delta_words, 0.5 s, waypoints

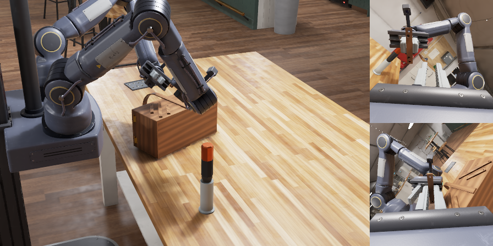R -28 622 1608, -33 9 94, 69 70 18, 10. L -91 621 1620, 15 -26 -95, -75 -66 6, 17. Base. Camera 1673, 0 44 90, 100 1 0

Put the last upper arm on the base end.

R near 1 close 10 L near 1 B500538499
